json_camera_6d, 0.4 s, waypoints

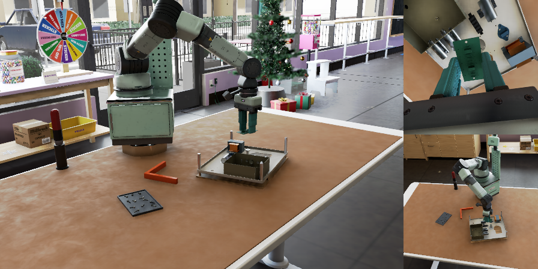R 167 -22 1473, 1 95 30, -63 -23 75, 36. Camera 572, -2 -95 -30
{"arm": {"position": [0.167, -0.022, 1.473], "rotation": [-0.780, 0.199, -0.594, -0.626, -0.225, 0.747], "gripper": 0.036}}

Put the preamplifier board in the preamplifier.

{"arm": {"position": [0.174, 0.032, 1.394], "rotation": [-0.589, 0.251, -0.768, -0.808, -0.157, 0.568], "gripper": 0.033}}
